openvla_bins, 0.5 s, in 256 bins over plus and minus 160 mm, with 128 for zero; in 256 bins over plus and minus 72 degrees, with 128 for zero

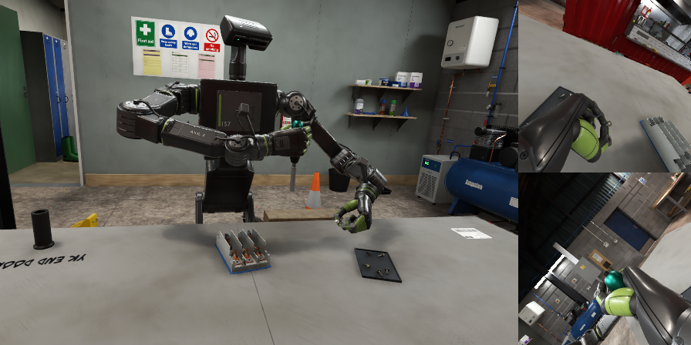R 137 -122 890, 57 -28 77, 81 5 -58, 0, tips 35 63 103, 20 37 68, 5 36 68, -9 32 65, -21 30 63. L 220 152 882, -87 49 -6, -29 -40 87, 0, tips 18 -41 106, 19 -54 108, 7 -45 63, -10 -43 56, -22 -42 51. Base. Camera 441, 6 -97 -25

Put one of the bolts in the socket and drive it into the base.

155 127 135 127 128 129 0 128 128 128 128 128 128 128 128 128 128 128 128 128 128 128 84 102 142 107 132 175 0 128 128 128 128 128 128 128 128 128 128 128 128 128 128 128 128 128 128
